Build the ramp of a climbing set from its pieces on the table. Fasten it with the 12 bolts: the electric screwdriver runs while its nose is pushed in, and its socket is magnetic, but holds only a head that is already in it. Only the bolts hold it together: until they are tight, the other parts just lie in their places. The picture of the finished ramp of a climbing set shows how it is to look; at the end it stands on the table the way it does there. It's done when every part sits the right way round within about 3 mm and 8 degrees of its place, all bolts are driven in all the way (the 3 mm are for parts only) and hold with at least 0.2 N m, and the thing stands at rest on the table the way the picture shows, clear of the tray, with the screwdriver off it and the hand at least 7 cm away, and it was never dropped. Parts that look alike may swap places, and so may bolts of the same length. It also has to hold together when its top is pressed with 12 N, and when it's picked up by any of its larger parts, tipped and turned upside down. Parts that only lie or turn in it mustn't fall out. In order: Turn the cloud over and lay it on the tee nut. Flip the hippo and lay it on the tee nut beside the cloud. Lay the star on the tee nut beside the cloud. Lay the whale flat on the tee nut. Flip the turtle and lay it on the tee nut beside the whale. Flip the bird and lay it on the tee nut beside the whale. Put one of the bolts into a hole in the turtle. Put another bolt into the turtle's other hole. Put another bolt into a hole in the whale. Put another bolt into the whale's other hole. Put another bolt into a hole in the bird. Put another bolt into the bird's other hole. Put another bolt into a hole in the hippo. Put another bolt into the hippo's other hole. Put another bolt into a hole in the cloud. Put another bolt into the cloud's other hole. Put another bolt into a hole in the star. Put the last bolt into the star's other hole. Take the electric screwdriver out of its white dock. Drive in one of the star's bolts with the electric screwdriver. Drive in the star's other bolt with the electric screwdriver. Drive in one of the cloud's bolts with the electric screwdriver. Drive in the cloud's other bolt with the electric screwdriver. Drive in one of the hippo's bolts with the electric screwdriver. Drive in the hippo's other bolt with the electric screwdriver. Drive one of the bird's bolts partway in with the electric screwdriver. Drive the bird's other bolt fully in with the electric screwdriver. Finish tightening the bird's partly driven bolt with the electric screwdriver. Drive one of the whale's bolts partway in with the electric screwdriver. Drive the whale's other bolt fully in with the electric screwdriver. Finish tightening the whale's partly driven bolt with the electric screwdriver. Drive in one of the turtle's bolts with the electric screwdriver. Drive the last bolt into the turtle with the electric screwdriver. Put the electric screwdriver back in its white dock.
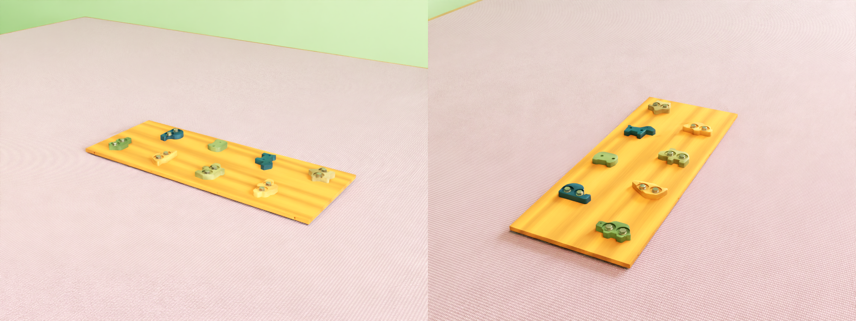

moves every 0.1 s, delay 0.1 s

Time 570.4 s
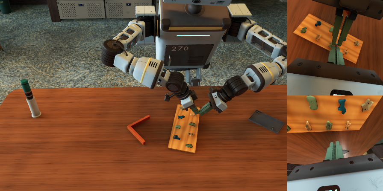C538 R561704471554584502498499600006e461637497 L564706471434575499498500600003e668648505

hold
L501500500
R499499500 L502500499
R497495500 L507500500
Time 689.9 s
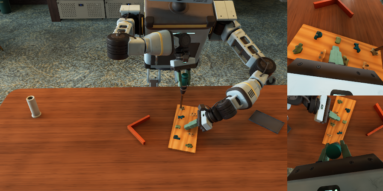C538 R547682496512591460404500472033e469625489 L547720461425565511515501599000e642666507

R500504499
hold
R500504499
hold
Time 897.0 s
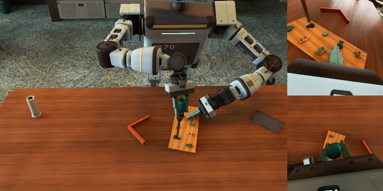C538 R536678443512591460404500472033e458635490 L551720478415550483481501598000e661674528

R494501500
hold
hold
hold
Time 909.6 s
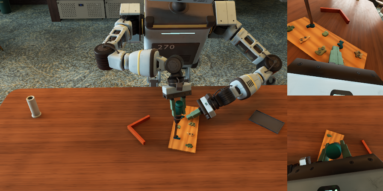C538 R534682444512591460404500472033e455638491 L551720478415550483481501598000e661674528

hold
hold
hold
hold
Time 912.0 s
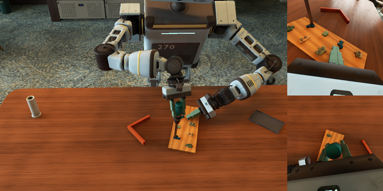C538 R534683444512591460404500472033e455639491 L551720478415550483481501598000e661674528

hold
hold
hold
hold
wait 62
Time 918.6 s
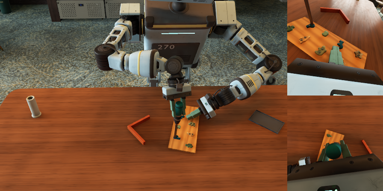C538 R534683444512591460404500472033e455639491 L551720478415550483481501598000e661674528

hold
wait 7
R500503499
R500501499
R500497499
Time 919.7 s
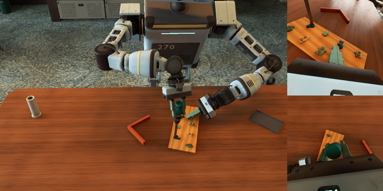C538 R534683444512591459404500472033e455639491 L551720478415550483481501598000e661674528

R500494499
R502489498
R504483498
R507489499
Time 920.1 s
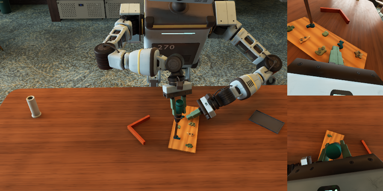C538 R534681443512591460404500472033e455637491 L551720478415550483481501598000e661674528

R509496498
R507500498
hold
hold
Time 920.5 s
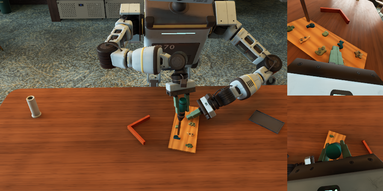C538 R537678443512591460404500472033e459636490 L551720478415550483481501598000e661674528

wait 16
R500501500
R500502499
R500504498
R500505498
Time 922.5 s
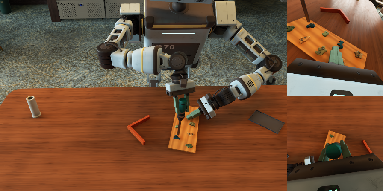C538 R537678443512591460404500472033e458636490 L551720478415550483481501598000e661674528

R500505498
R500505498
R500505499
R500505499
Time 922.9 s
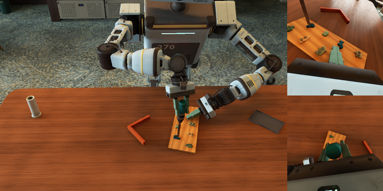C538 R537680443512591460404500472033e458637490 L551720478415550483481501598000e661674528

R500505499
R500506499
R500507500
hold
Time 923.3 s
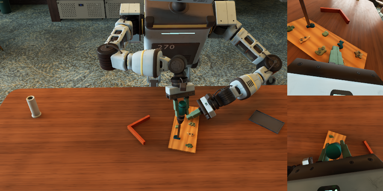C538 R537682443512591460404500472033e458638490 L551720478415550483481501598000e661674528

R500505499
hold
R500505499
hold
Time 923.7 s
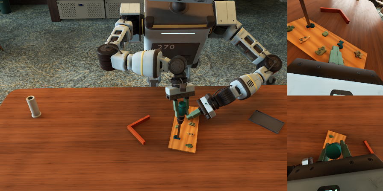C538 R537683443512591460404500472033e458638490 L551720478415550483481501598000e661674528

hold
R500505499
hold
hold
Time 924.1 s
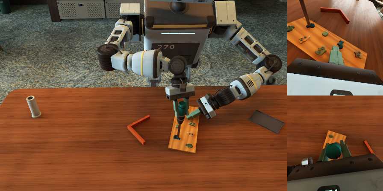C538 R537683443512591460404500472033e458638490 L551720478415550483481501598000e661674528

R500506499
hold
hold
hold
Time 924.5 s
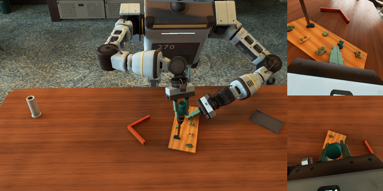C538 R537683443512591460404500472033e458639490 L551720478415550483481501598000e661674528

hold
R500506499
hold
hold
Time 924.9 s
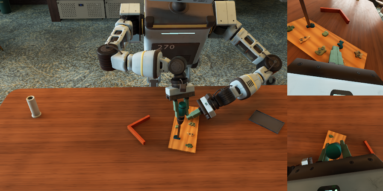C538 R537683443512591460404500472033e458639490 L551720478415550483481501598000e661674528

hold
hold
hold
hold
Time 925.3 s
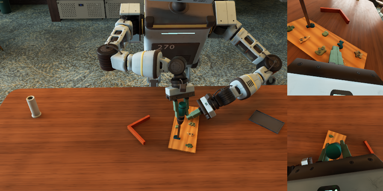C538 R537683443512591460404500472033e458639490 L551720478415550483481501598000e661674528

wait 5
R500504498
R500503498
R500500499
R500497499
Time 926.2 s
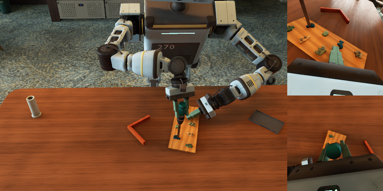C538 R537683443512591460404500472033e458639490 L551720478415550483481501598000e661674528

R501493497
R503487495
R511484489
R518489483
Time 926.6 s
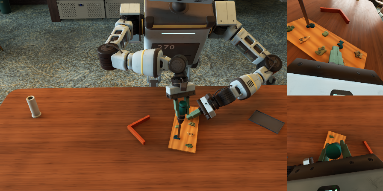C538 R538680442512591460404500472033e459637490 L551720478415550483481501598000e661674528

R521494479
R519499479 L503513502
R513503484
R507504491 L503514502
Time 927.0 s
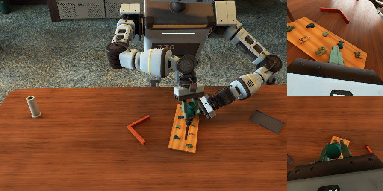C538 R546677434511591460404500472033e470635488 L551720478415550483481501598000e661674528

R503504496
hold
hold
hold
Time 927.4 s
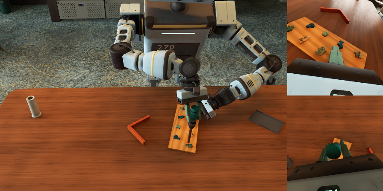C538 R548678431512591460404500472033e473636488 L551720478415550483481501598000e661674528

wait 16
R500502499
R500504498
R500505498
R500505498
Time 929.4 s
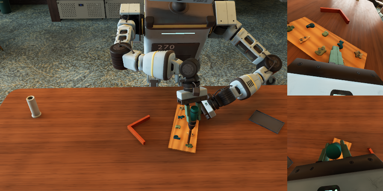C538 R547679431512591460404500472033e473636488 L551720478415550483481501598000e661674528

R500506498
R501505499
R500505499
R500506499
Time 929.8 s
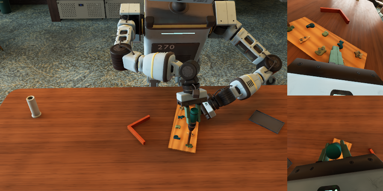C538 R548681431512591460404500472033e473637488 L551720478415550483481501598000e661674528

hold
R500505499
hold
hold
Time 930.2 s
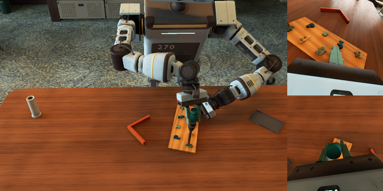C538 R548682431512591460404500472033e473637488 L551720478415550483481501598000e661674528

R500505498
hold
R500505499
hold
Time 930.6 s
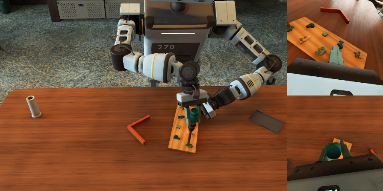C538 R548682431512591460404500472033e473637488 L551720478415550483481501598000e661674528

R500505499
R500506499
hold
hold
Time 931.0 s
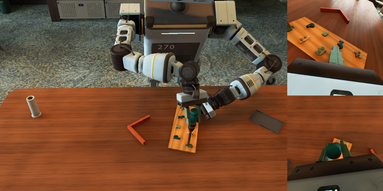C538 R548682431512591460404500472033e473637488 L551720478415550483481501598000e661674528

hold
hold
hold
R500506499
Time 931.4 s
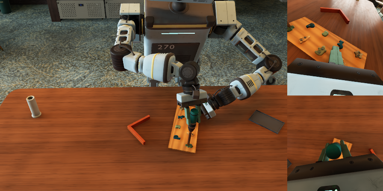C538 R548682431512591460404500472033e473638488 L551720478415550483481501598000e661674528

hold
hold
hold
hold
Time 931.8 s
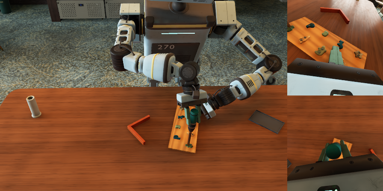C538 R548682431512591460404500472033e473638488 L551720478415550483481501598000e661674528

hold
hold
Re499493500
hold
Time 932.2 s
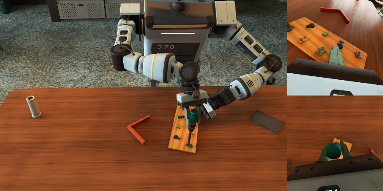C538 R548683431512591460404500472033e473638488 L551720478415550483481501598000e661674528

R500505499
hold
hold
R500506499
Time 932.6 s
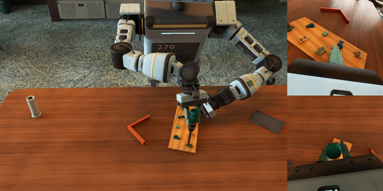C538 R548683431512591460404500472033e473635488 L551720478415550483481501598000e661674528

hold
hold
hold
hold
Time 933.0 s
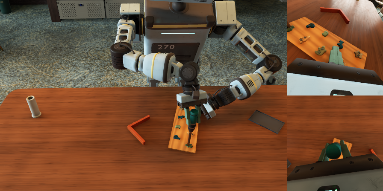C538 R548683431512591460404500472033e473636488 L551720478415550483481501598000e661674528

hold
hold
R500506499
hold
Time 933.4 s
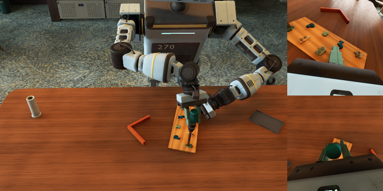C538 R548683431512591460404500472033e473636488 L551720478415550483481501598000e661674528

hold
hold
hold
hold
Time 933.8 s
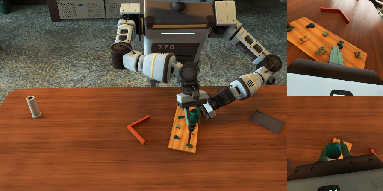C538 R548683431512591460404500472033e473636488 L551720478415550483481501598000e661674528

R500506499
hold
hold
hold
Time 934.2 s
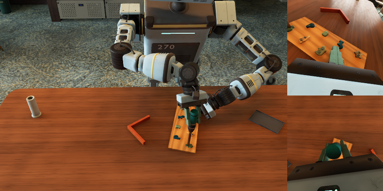C538 R548683431512591460404500472033e473636488 L551720478415550483481501598000e661674528

hold
R499506498
hold
hold
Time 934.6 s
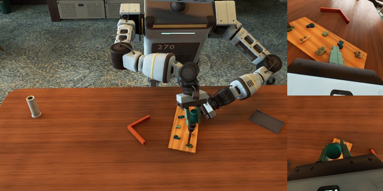C538 R548683431512591460404500472033e473636488 L551720478415550483481501598000e661674528

hold
hold
hold
hold
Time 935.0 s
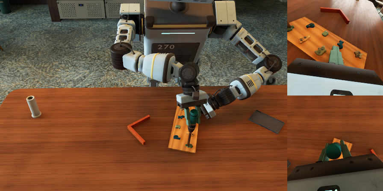C538 R548683431512591460404500472033e473636488 L551720478415550483481501598000e661674528

hold
hold
hold
hold
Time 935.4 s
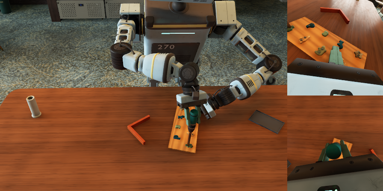C538 R548683431512591460404500472033e473636488 L551720478415550483481501598000e661674528

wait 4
R500504499
R500502499
R500498499
R500495499
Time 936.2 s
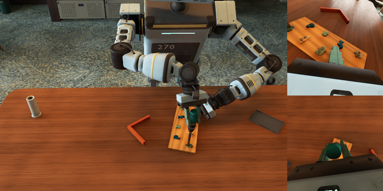C538 R548683431512591460404500472033e473636488 L551720478415550483481501598000e661674528

R502490498
R504485499
R508490500
R510498499
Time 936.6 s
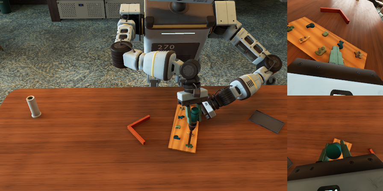C538 R548679431512591460404500472033e474634488 L551720478415550483481501598000e661674528

R507501498
hold
R500500500
hold
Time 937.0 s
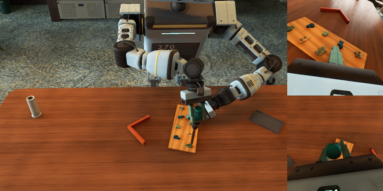C538 R551679431512591460404500472033e476633488 L551720478415550483481501598000e661674528

hold
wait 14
R500502499
R500504498
R500505498
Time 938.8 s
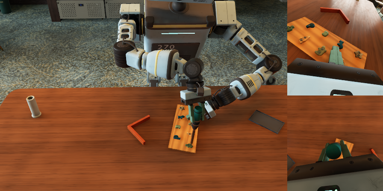C538 R551679431512591460404500472033e476633488 L551720478415550483481501598000e661674528

R501505498
R501505498
R500505499
R500505499
